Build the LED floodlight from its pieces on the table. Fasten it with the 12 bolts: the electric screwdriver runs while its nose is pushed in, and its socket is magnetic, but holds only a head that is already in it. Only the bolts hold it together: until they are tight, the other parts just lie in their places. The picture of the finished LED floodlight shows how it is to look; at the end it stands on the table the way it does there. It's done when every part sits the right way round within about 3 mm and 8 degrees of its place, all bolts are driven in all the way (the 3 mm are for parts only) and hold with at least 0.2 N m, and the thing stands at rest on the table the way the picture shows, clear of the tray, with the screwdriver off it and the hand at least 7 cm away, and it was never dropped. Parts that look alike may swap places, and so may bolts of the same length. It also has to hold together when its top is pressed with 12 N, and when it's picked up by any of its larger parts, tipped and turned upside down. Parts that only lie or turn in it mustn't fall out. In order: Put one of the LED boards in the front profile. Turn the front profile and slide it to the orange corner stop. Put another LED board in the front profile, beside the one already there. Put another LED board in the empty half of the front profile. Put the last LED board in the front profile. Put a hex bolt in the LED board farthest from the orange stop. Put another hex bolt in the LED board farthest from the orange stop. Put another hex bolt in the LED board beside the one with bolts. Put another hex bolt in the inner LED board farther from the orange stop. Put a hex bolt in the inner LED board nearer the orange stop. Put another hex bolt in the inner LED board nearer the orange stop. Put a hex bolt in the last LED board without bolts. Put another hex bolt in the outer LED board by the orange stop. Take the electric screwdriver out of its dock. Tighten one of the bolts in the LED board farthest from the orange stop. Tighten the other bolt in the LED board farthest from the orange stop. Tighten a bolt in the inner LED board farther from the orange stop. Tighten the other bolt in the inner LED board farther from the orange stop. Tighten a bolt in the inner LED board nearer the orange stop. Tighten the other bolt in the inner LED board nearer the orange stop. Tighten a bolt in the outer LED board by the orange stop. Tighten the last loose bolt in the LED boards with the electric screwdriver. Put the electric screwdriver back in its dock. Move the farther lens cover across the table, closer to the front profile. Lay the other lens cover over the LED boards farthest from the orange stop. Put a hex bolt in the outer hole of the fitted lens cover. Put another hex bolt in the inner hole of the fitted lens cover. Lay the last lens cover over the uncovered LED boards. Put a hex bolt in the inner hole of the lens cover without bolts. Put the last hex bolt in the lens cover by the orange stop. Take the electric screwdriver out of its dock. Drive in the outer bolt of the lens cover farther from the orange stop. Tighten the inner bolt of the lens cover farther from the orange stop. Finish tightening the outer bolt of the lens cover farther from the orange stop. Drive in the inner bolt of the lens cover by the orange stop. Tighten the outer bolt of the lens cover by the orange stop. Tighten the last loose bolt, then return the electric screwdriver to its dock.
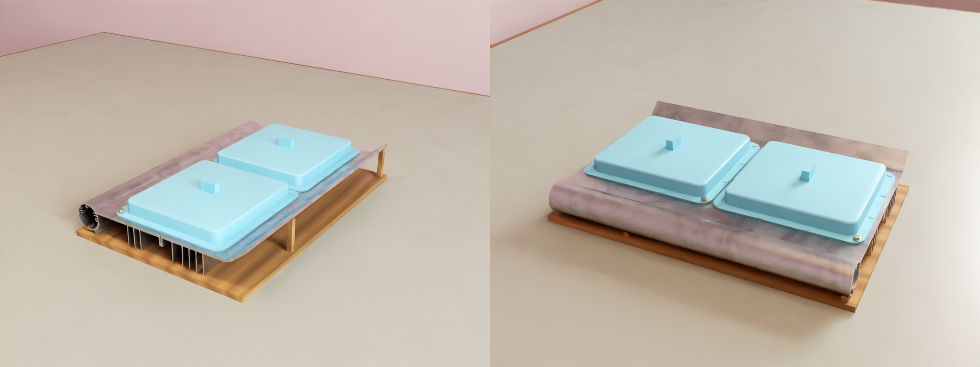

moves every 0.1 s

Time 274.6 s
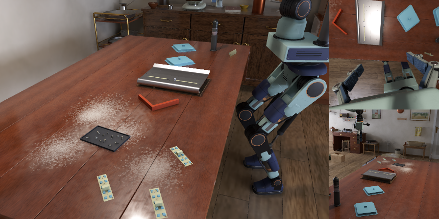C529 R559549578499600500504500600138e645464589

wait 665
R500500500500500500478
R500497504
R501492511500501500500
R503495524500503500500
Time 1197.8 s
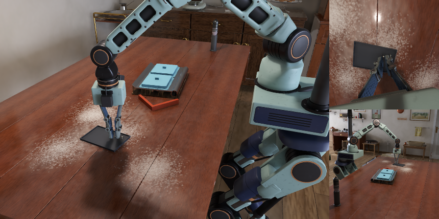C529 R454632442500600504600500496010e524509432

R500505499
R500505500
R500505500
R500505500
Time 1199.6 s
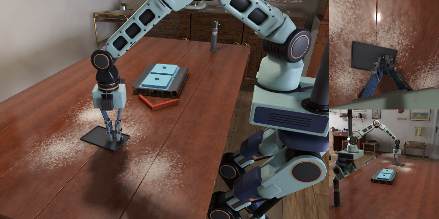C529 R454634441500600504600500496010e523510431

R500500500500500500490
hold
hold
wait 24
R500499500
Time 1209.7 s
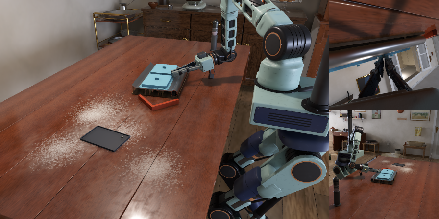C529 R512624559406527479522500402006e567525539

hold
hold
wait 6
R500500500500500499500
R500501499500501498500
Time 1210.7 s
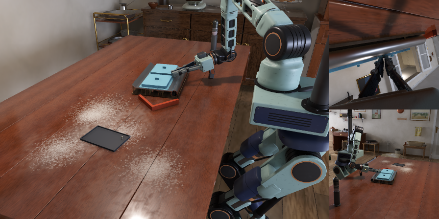C529 R512624559406528480521500402006e567525539

hold
hold
hold
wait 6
R500501500
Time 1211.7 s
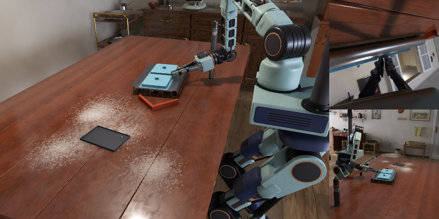C529 R512625559406529480521500402006e567524538

R500502500
R500504500
hold
hold
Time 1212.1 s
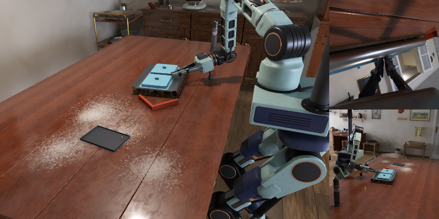C529 R512626559406529480521500402006e567525539

R500500500
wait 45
R500500500501500500514
R500500500501500500504
R500500500500500500500
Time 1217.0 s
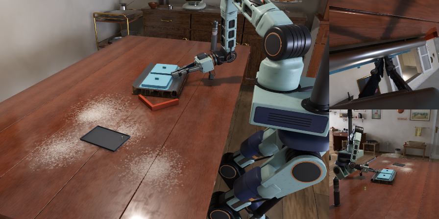C529 R512626559406529480521501402006e567525539

hold
hold
hold
hold
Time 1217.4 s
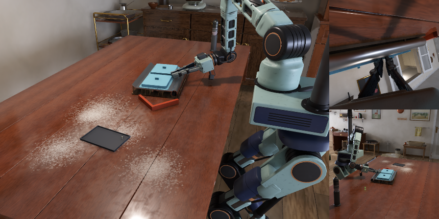C529 R512626559406529480521500402010e567525539

R501494499
R503485498501499500500
R497479488504493500500
R487477474508485501500
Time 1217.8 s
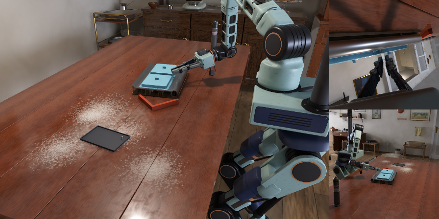C529 R511619555408530475528505404010e567520536

R478480462511479501500
R476486457513476502490
R478491454514473503500
R481494453515472505500
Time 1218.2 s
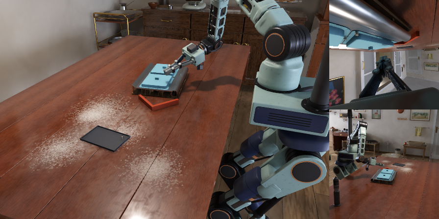C529 R501614536421535449560524424000e558513529

R484496451515471506500e476493480
R486497450515470507500
R488499451515469508500
R492501454515469509500
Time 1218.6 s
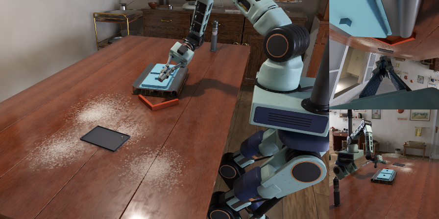C529 R495613515446543428582546465000e548510520

R495503457514468510500
R496503459513468511500
R498503462512468512500
R499503464512468513500
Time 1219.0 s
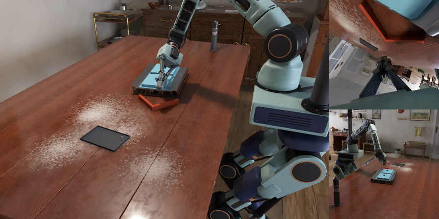C529 R493614499472551419579560510000e541508512

R500504467511468513500
R501505471510468513500
R500505474509468513500e485498477
R499505476508468513500
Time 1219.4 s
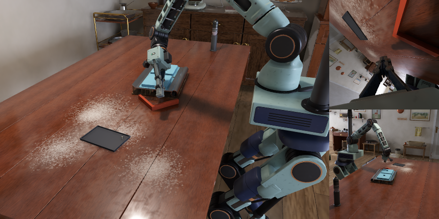C529 R493617485504563422545568558000e534506502

R498505478507468514500
R498505480506468514500
R497506481506467514500
R496507482505467514500
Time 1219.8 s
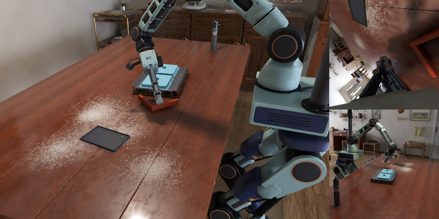C529 R492619477525573437496566575000e529505493

R494507483504467513500
R492506485504467513500
R489506484504467513500
R487505484503467513500e493499474
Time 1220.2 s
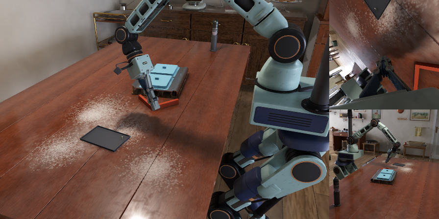C529 R487622470537583458447556564000e525505484

R485505483502466513500
R484504483502466512500
R482503482502466512500
R480504480502466512500
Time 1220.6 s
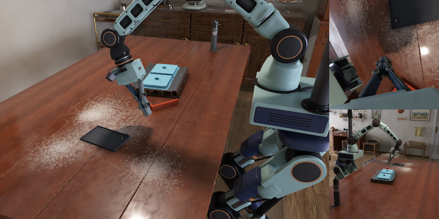C529 R479624463537591481414542528000e523505474

R478504477502466511500
R477504476502466511500
R477505474502465511500
R477506474502466510500
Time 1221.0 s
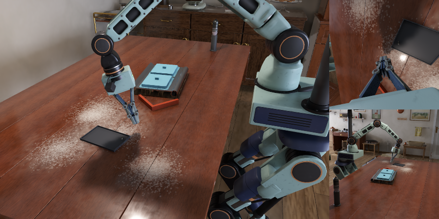C529 R470625454529596499405529487000e521506464

R480509476502472508500
R485511482501480506500
R490512489500488504500
R495511495500495502500
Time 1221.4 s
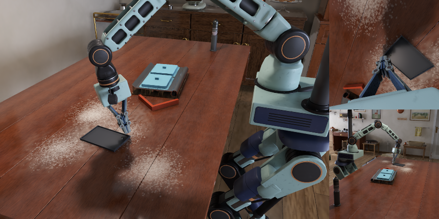C529 R463630446519598509412521457000e518509458

R499509499
R500507500500500501500
hold
hold
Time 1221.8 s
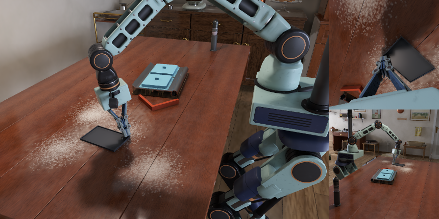C529 R462633445518598509413520456000e518510457

hold
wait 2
R500501499
R498502498
R496502497500500499500
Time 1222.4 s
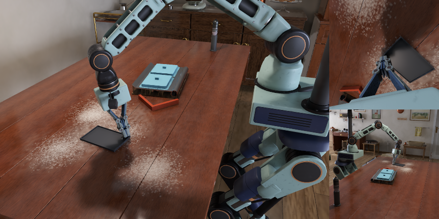C529 R462633445518598509413520456000e517511457

R496501497
R496500496
R496500496
R496500497
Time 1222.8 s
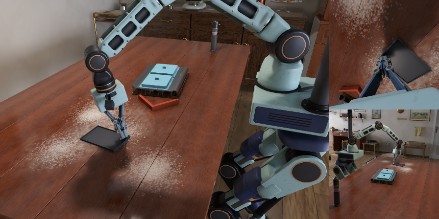C529 R460633443519598509413521456000e516513456

R495500497
R496500498
R498500499
hold
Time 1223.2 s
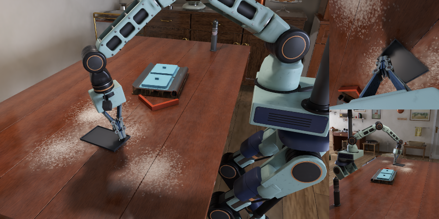C529 R459633443519598509413521456000e515514456

hold
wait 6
R501496500499498501500
R502491500498495501500
R502488499496488502500
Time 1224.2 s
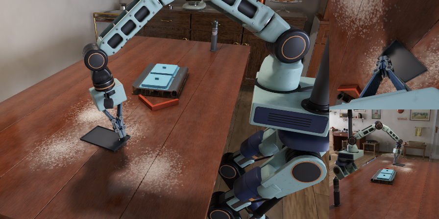C529 R459631443517598509414519453000e517512457

R501489497493480503500
R501490496492474505500
R501491495491470506514
R500494495492473506510
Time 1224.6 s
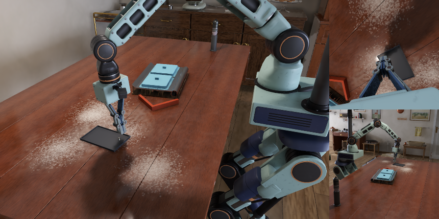C529 R460627441508600503437507423000e521505463

R499497496494479505500e507491510
R500500497497487503500
R500500499
hold
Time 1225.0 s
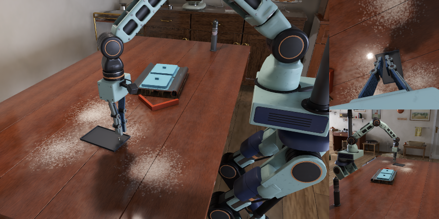C529 R459626440503600499454500411010e523503466

hold
hold
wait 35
R500500500500501500500
R499501501500506500500
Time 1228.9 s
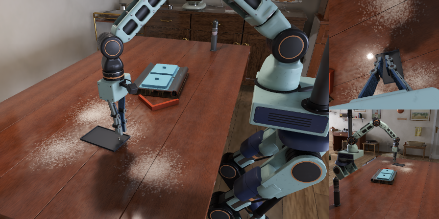C529 R459626440503600499452500412010e523503466

R498502502500512500500
R498503503500516500500
R498504503500517500500
R498504503500517500500
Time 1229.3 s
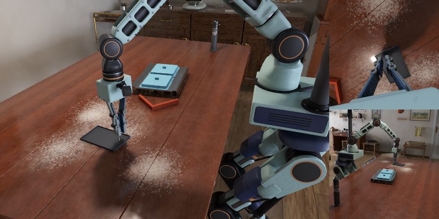C529 R458628441503600498433500426010e523503465

R498504503500517500500
R498503502500518500500
R498503502500517500500
R498504503500517500500
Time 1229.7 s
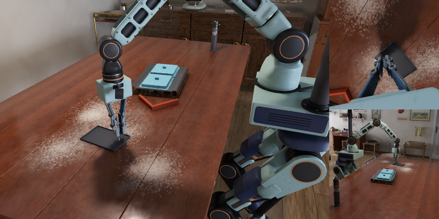C529 R458629442502600497416500446010e522503463

R498504503501517500500
R498504502500517500500
R497504502500516500500
R498504503500514500500
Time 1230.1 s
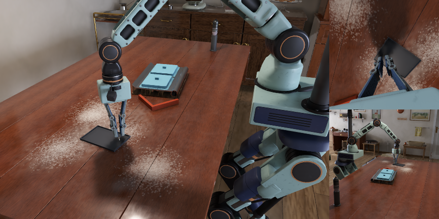C529 R457631443501600497406500466010e522504462

R498505501500511500500
R500505501500506500500
R500505500
R501506500
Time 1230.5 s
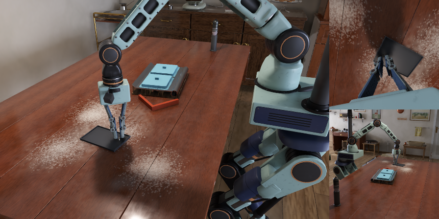C529 R456633444501600496403500476010e521505461

R500506500
R500505500
R500500500
hold
